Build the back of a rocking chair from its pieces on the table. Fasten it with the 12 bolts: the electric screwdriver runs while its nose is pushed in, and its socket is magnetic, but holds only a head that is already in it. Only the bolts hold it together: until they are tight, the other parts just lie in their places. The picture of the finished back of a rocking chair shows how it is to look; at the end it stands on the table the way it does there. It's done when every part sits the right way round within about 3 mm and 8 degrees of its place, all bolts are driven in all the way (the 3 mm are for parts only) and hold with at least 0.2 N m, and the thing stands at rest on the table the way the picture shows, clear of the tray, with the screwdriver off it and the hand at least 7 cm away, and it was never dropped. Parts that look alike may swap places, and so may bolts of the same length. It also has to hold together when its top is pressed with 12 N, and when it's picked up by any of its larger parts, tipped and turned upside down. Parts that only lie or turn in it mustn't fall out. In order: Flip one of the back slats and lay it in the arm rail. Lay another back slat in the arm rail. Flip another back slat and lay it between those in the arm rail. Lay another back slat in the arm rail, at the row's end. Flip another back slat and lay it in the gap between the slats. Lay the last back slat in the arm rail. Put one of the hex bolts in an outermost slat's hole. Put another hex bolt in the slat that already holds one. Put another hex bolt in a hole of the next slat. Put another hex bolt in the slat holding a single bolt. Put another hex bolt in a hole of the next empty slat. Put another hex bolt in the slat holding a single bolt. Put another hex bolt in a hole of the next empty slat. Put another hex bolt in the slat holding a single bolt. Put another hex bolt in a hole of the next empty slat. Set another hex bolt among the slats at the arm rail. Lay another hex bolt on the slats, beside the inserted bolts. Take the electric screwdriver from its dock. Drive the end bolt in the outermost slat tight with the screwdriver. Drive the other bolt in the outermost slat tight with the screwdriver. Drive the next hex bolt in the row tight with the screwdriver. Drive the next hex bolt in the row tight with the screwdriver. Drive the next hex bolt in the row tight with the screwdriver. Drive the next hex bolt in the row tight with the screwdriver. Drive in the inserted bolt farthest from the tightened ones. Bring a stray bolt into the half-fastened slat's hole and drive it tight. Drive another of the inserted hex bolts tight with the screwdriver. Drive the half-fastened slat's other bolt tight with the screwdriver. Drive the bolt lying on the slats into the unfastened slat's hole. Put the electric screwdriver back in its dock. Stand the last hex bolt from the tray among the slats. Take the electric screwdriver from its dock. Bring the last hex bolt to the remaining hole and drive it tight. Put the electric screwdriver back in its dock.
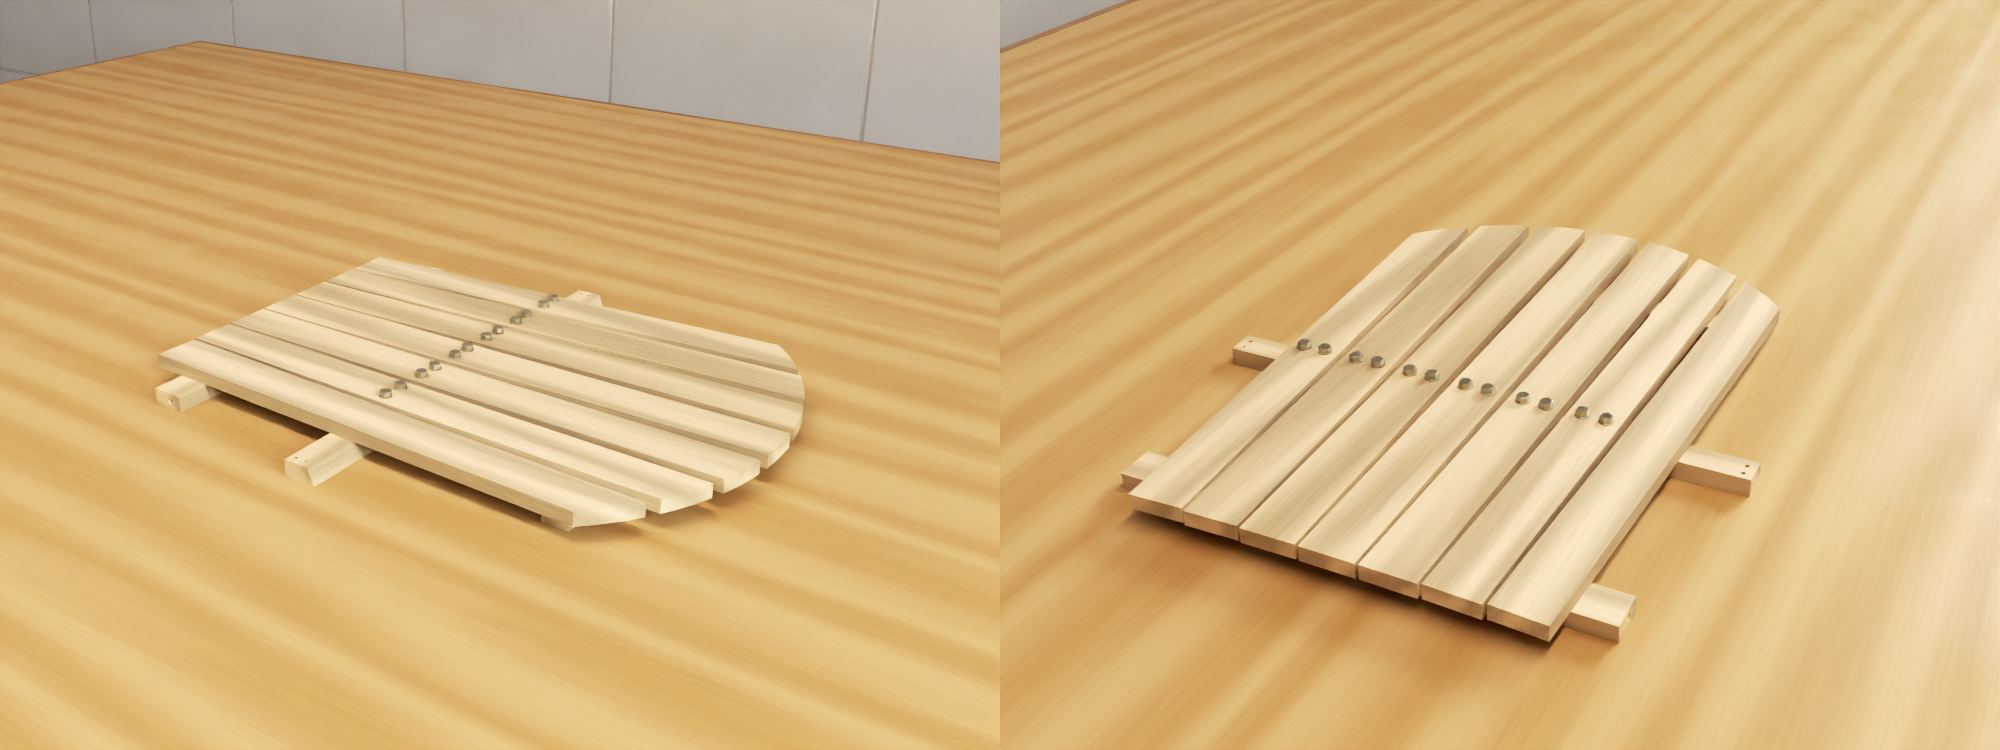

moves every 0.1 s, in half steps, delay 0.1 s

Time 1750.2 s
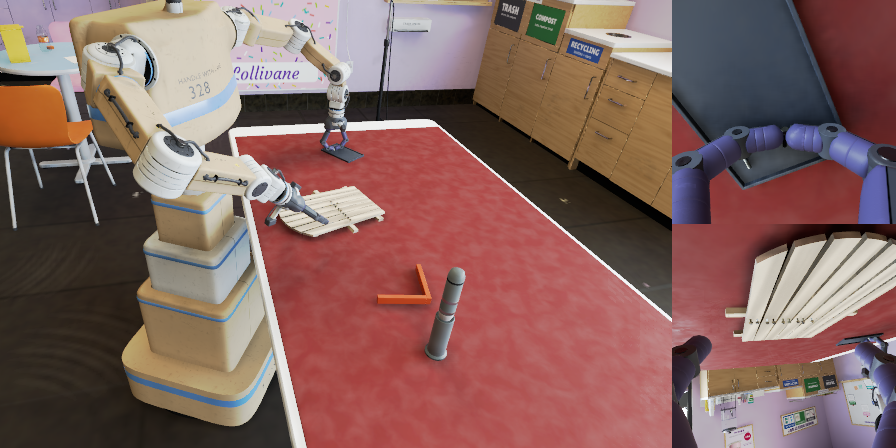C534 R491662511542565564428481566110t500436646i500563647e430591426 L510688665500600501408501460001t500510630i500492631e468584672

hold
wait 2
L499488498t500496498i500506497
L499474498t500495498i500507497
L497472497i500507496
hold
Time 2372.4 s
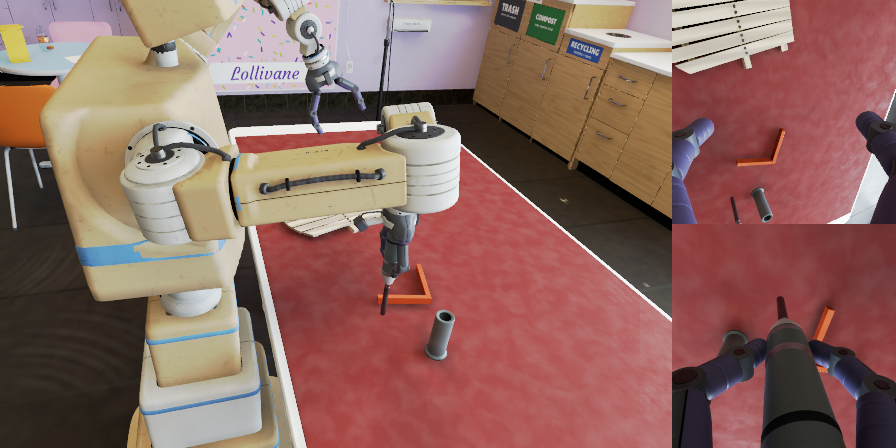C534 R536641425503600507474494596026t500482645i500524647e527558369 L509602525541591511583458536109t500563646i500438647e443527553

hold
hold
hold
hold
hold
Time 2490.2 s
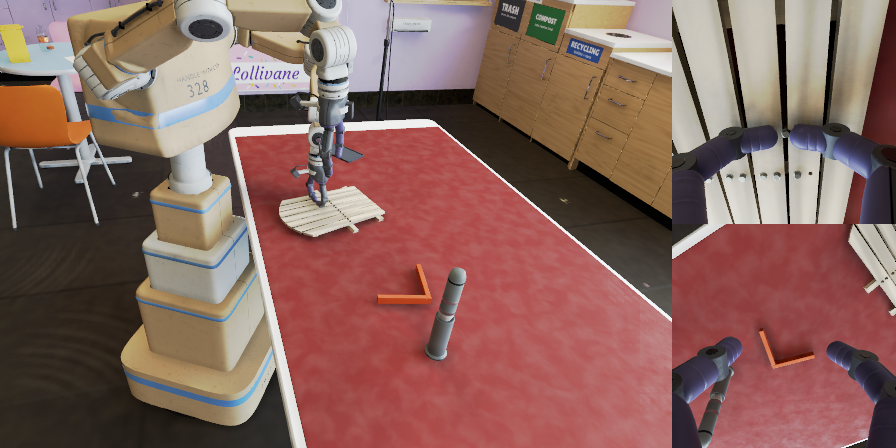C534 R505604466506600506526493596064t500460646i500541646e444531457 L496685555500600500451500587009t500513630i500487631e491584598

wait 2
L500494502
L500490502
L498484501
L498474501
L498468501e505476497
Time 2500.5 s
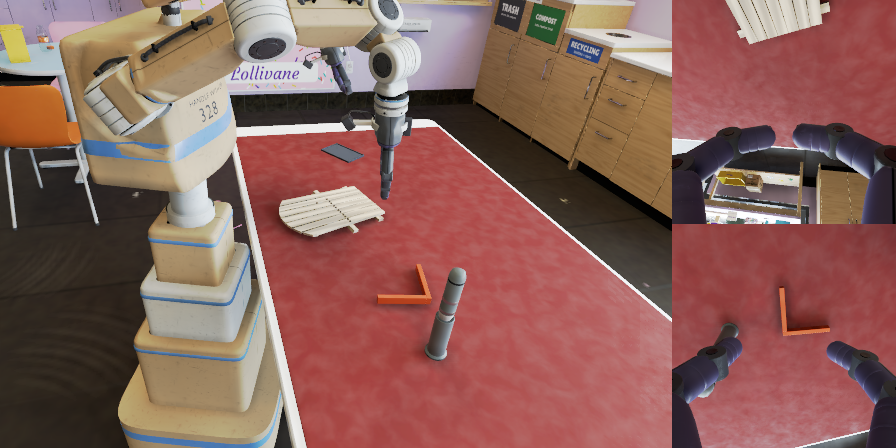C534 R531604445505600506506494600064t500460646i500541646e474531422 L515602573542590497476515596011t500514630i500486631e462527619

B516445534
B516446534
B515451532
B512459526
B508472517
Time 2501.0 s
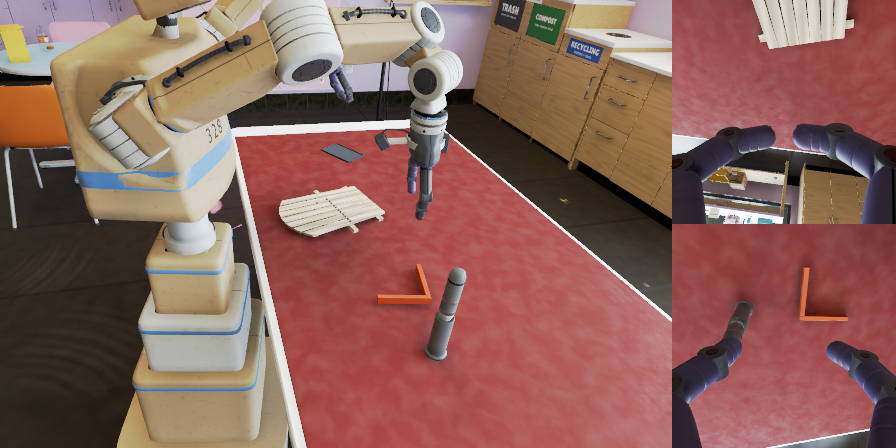C534 R544605431504600508496492600064t500460646i500541646e490531403 L514601556542591502466514593011t500514630i500486631e455527597

B504485509
B502490506
B502480512
B503466521
B505454528
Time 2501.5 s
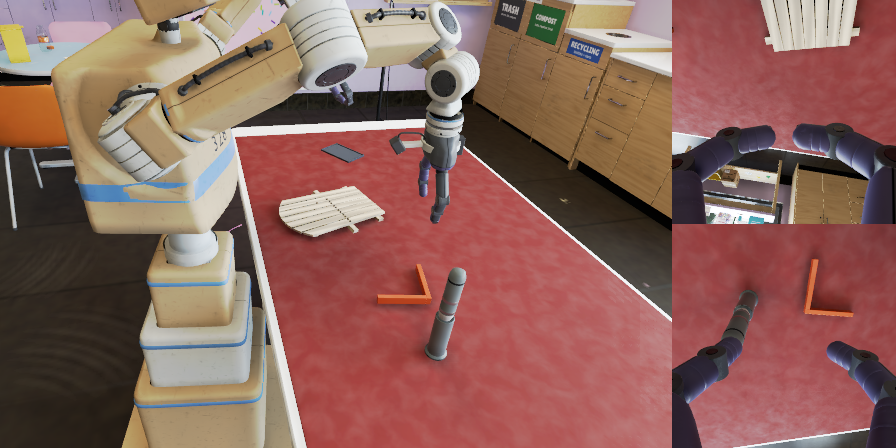C534 R550604427504600507489493599064t500460646i500541646e497531395 L513602551542591504460515591011t500514630i500486631e452527587

B506445533
B506442535
B506444534
B506452529
B504462523
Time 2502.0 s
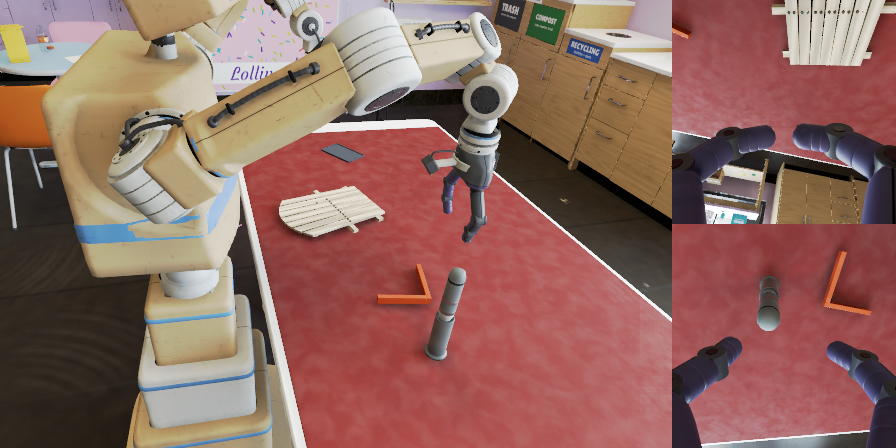C534 R561605413503600508478492597064t500460646i500541646e511531378 L510601532541591510450514586011t500514630i500486631e445527563

B502477514
hold
hold
hold
hold
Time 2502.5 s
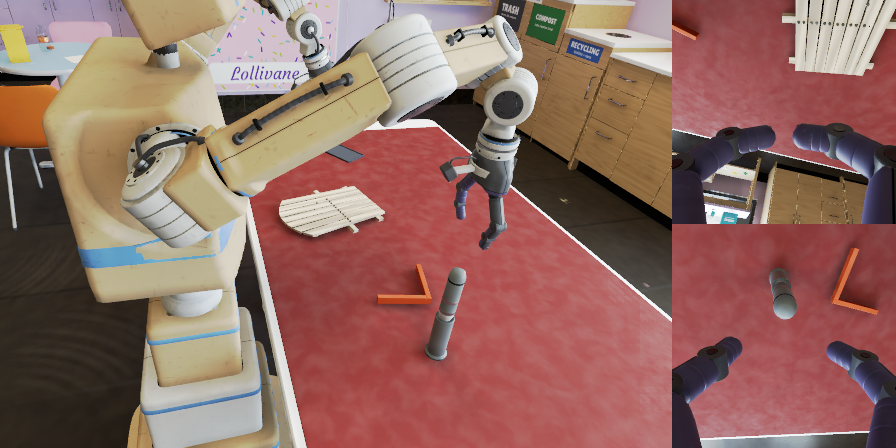C534 R565605409503600508474493596064t500460646i500541646e517531372 L509601525541591511446514583011t500514630i500486631e442527554

hold
hold
hold
hold
hold
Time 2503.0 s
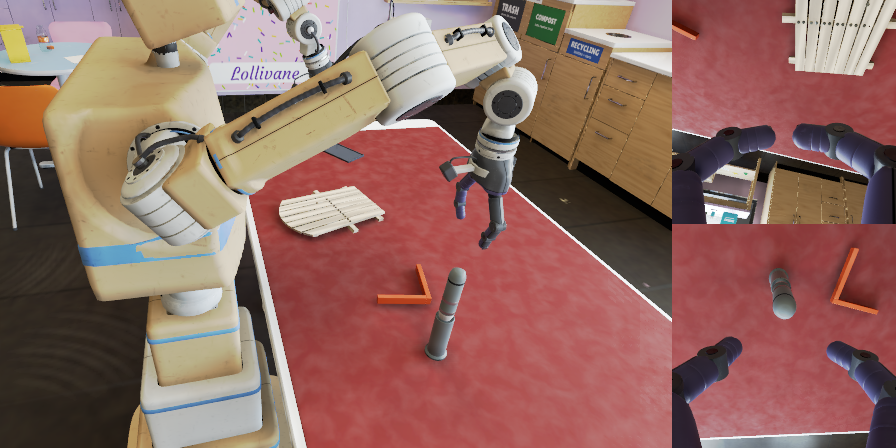C534 R565604410503600508474493596064t500460646i500541646e517531371 L509602526541591511446514583011t500514630i500486631e443527554

hold
hold
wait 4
R496504499
R498530501496500501500
R499560506491500502500
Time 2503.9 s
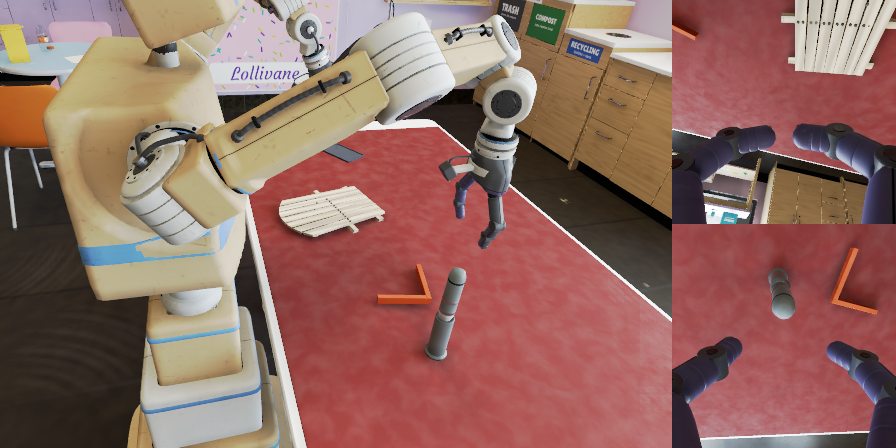C534 R565605410503600508474493596064t500460646i500541646e517531371 L509602526541591511446514583011t500514630i500486631e443527554

R501576511489500503500
R501574513491500504500
R498544508494500500500
R496514499498500500500
hold
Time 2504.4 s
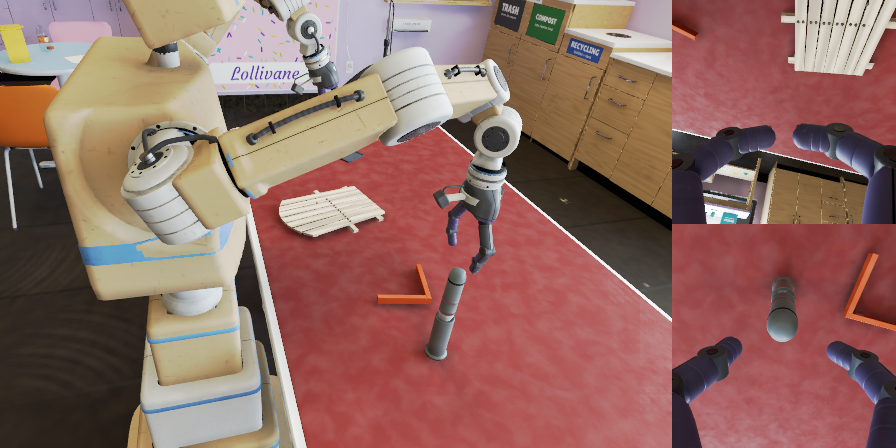C534 R566621413500600500474500597064t500460646i500541646e521541380 L509602526541591511446514583011t500514630i500486631e443527554

hold
hold
hold
hold
hold
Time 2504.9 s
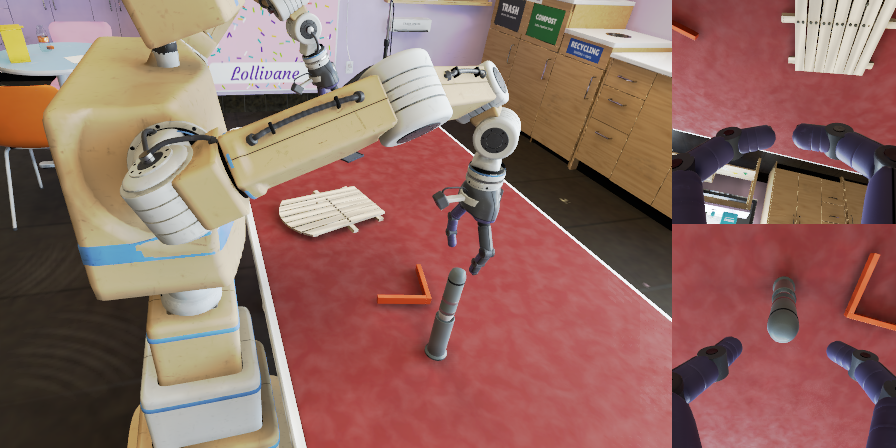C534 R566622412500600500474500597064t500460646i500541646e521541380 L509602526541591511446514583011t500514630i500486631e443527554

R497498497
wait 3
R497502497
R497508497
R497520495
R497532495
R497546495
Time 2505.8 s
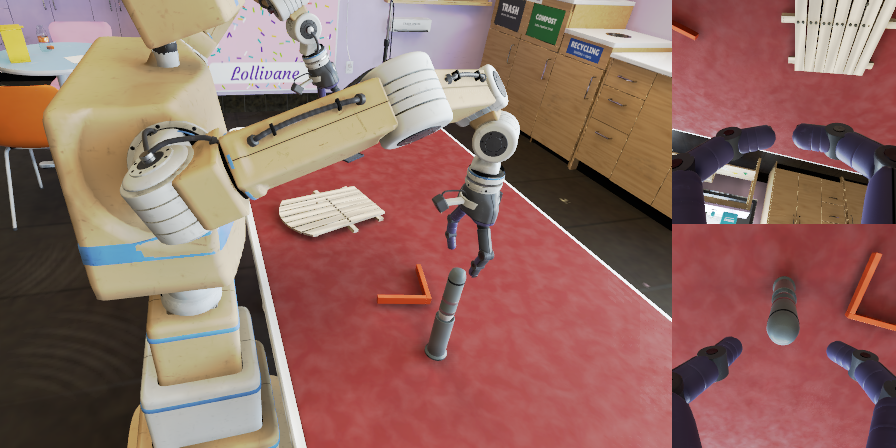C534 R566624412500600500474500597064t500460646i500541646e521542379 L509602526541591511446514583011t500514630i500486631e443527554

R497558497502500500500
R497566497
R495572497500500500500
R495568497
R495560497
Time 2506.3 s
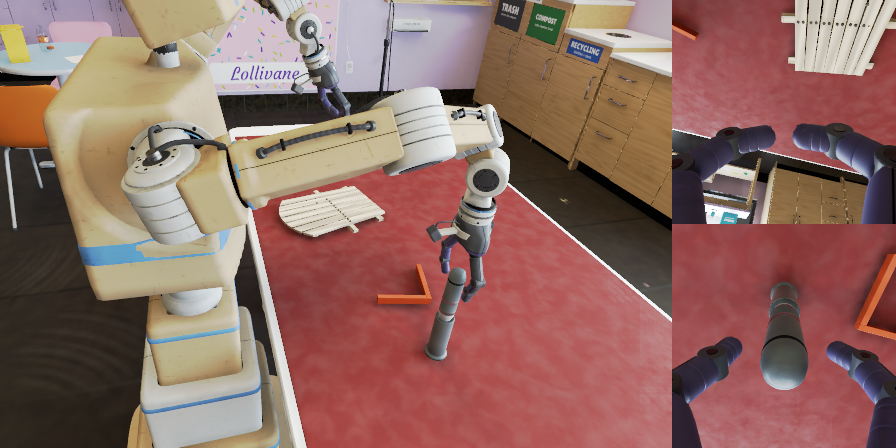C534 R566640412499600500474499597064t500460646i500541646e525552378 L509602526541591511446514583011t500514630i500486631e443527554

R496548499
R499532498
R499518498
hold
hold
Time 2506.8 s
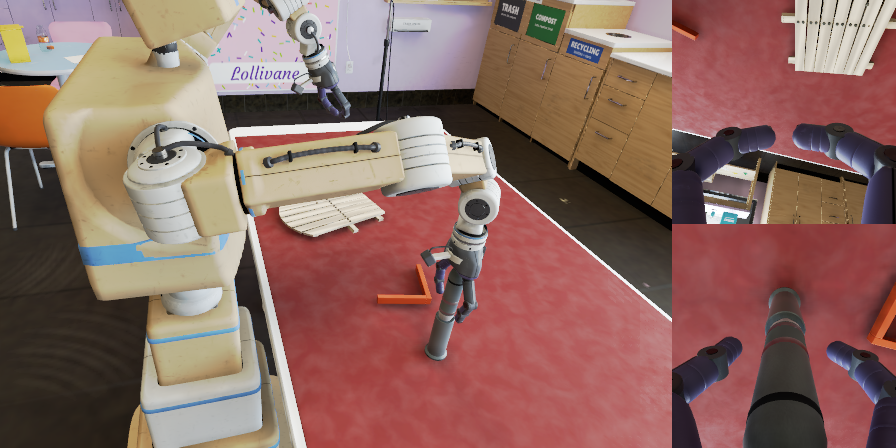C534 R566652412499600500474500597064t500460646i500541646e526560379 L509602526541591511446514583011t500514630i500486631e443527554

hold
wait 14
R496498499
R496500499
R497502497
R497504497
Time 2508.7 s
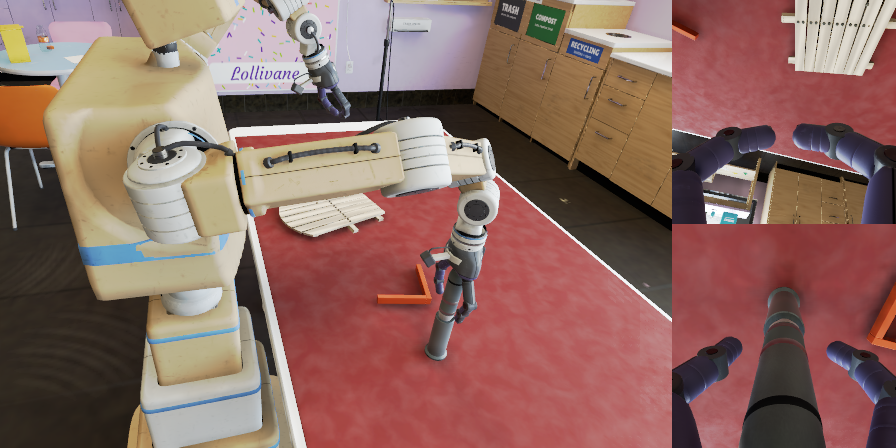C534 R566652412499600500474500597064t500460646i500541646e526560379 L509602526541591511446514583011t500514630i500486631e443527554

R497506497
R497508497
R497508497
R497510497
R497496497
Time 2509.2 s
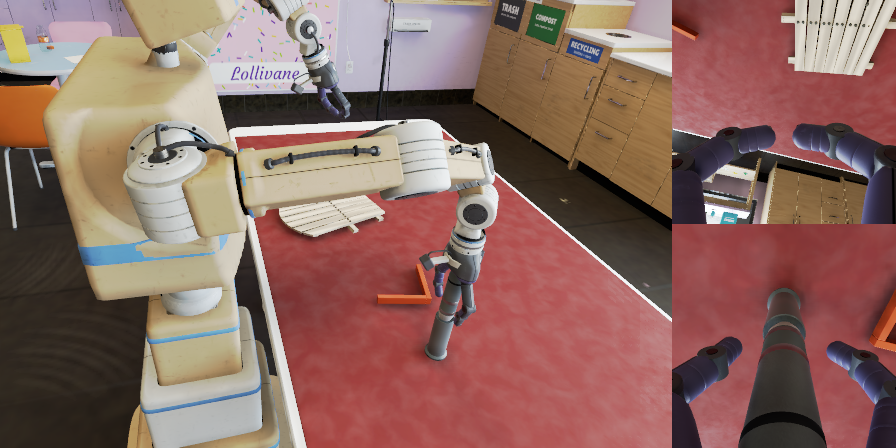C534 R566654412499600500474500597064t500460646i500541646e526561379 L509602526541591511446514583011t500514630i500486631e443527554

hold
hold
hold
hold
hold
hold
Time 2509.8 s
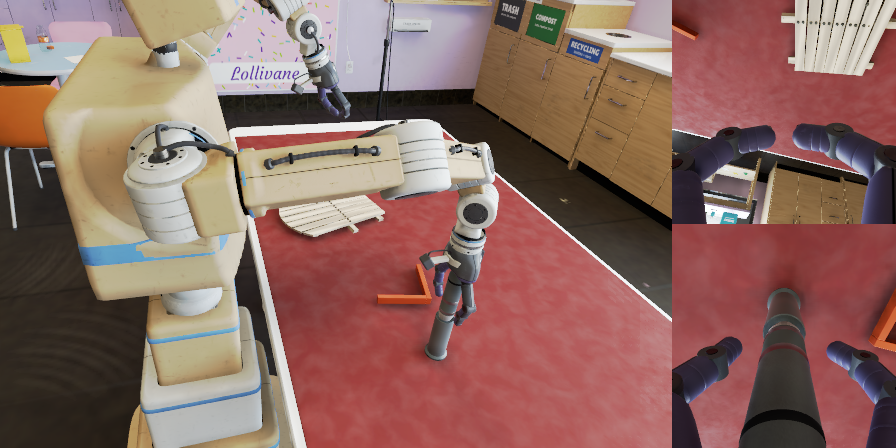C534 R566654412499600500474500597064t500460646i500541646e526561379 L509602526541591511446514583011t500514630i500486631e443527554

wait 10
Rt500503500i500496500
Rt500505500i500495500
Ri500495500
Rt500505500i500495500
Rt500505500i500495500
Ri500495500
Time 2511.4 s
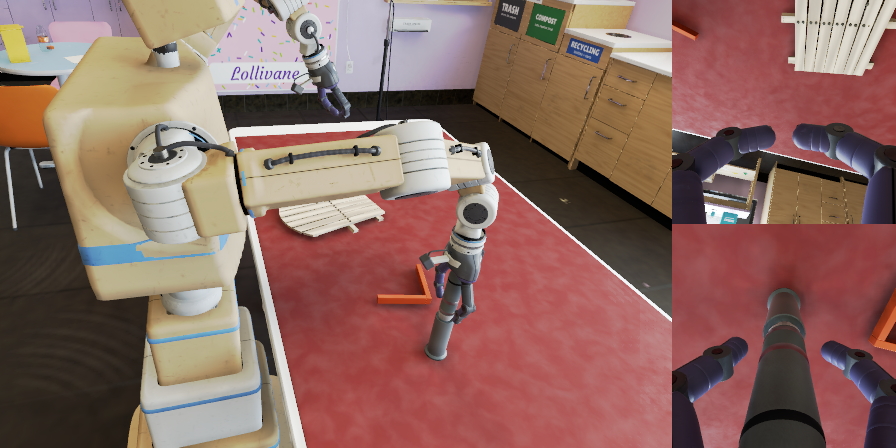C534 R566654412499600500474500597054t500465646i500536646e526561379 L509602526541591511446514583011t500514630i500486631e443527554

Rt500504500i500495500
Rt500504500i500495500
Rt500504500i500495500
Rt500504500i500495500
Rt500504500i500495500
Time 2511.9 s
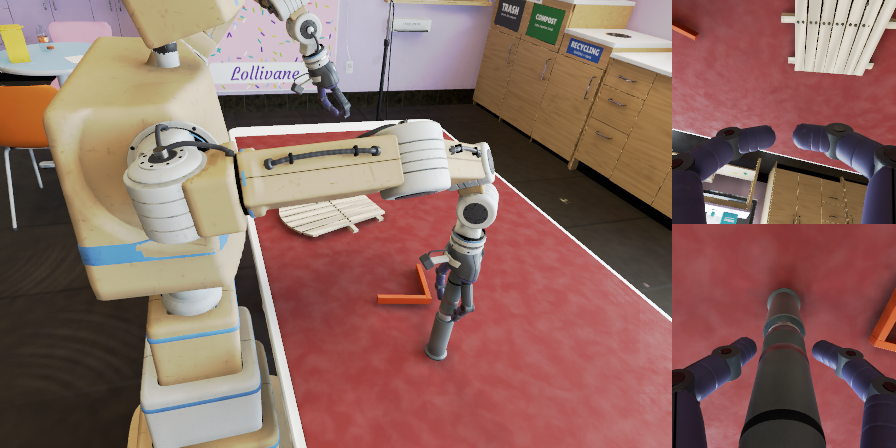C534 R566654412499600500474500597042t500471646i500529646e526561379 L509602526541591511446514583011t500514630i500486631e443527554

Rt500504500i500496500
Rt500504500i500496500
Rt500504500i500496500
Rt500499500i500496500
Rt500507498i500490497
Rt500517494i500476490
Rt500526488i500464481
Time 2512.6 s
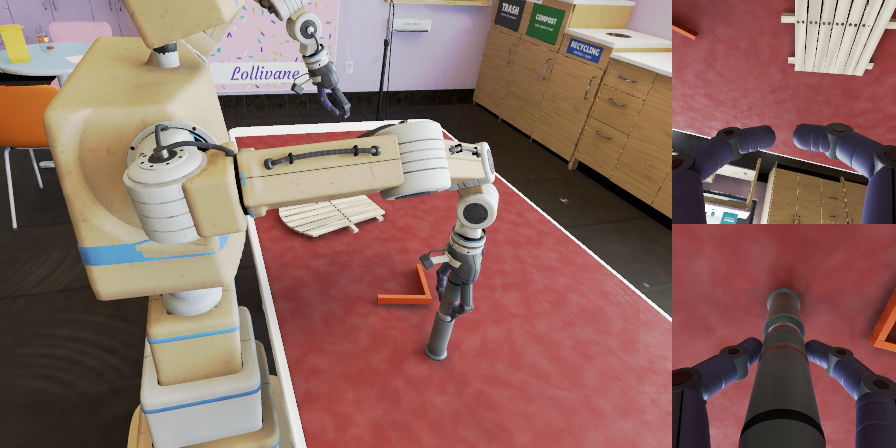C534 R566654412499600500474500597028t500477646i500522646e526561379 L509602526541591511446514583011t500514630i500486631e443527554

Rt500526488i500464481
Rt500526488i500463481
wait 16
R497492497
R497482497
R497462497
R497442497
R497430497
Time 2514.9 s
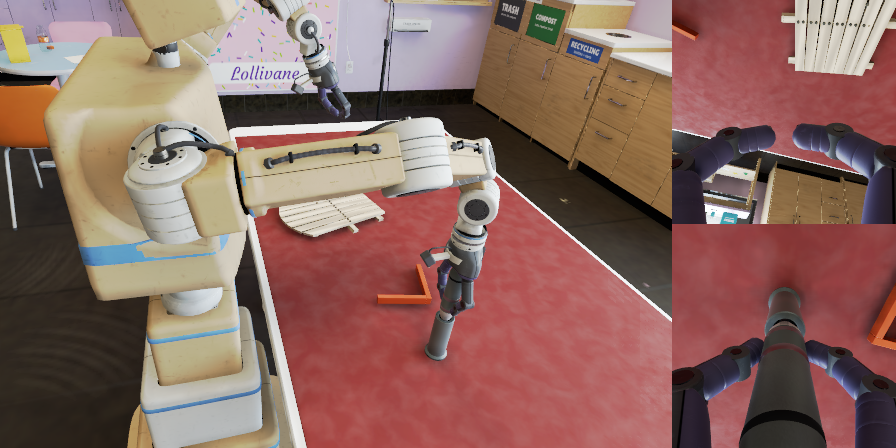C534 R566652412499600500474500597026t500479645i500521646e526559379 L509602526541591511446514583011t500514630i500486631e443527554

R499422496
R497422495
R497420497
R497426497
R497430497
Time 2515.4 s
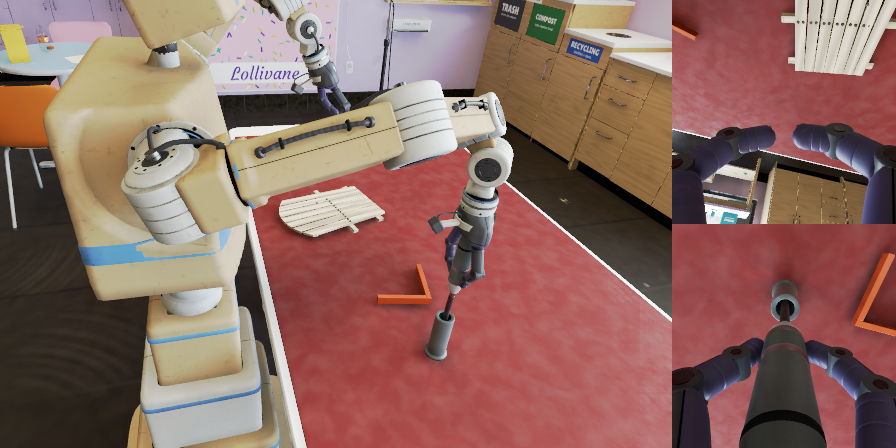C534 R566631412500600500474499597026t500479645i500521646e524548378 L509602526541591511446514583011t500514630i500486631e443527554

R497442497
R497460497
R497476497
hold
hold
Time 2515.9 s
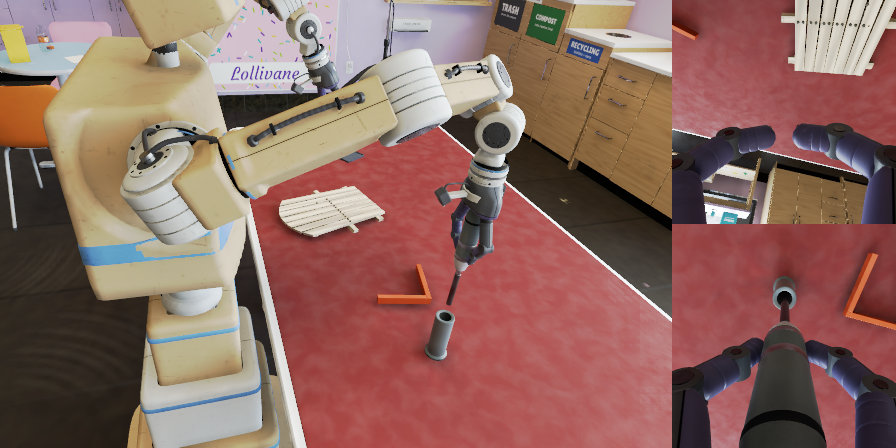C534 R566619412499600500474499597026t500479645i500521646e521541380 L509602526541591511446514583011t500514630i500486631e443527554

hold
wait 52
B500506502
B501517506
B502530510
B503543515
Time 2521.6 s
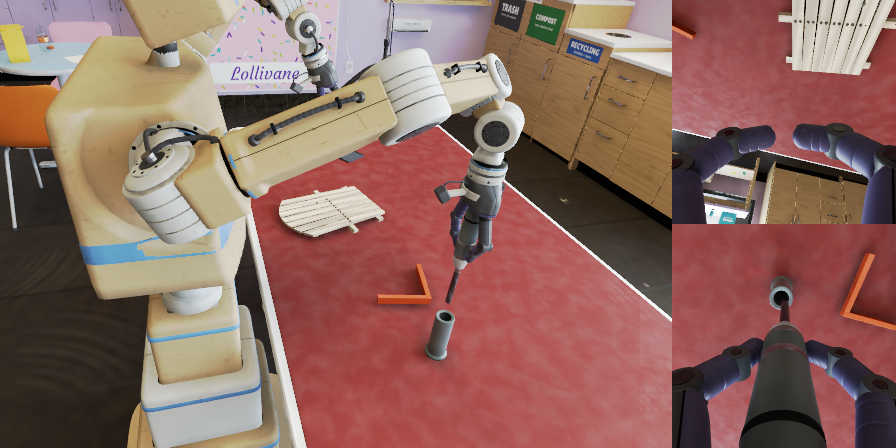C534 R566619415499600501473499596026t500479645i500521646e520541384 L508601528541591512446513583011t500514630i500486631e441527557

B503553518
B503559520
B503562521
B503561521
B503557520
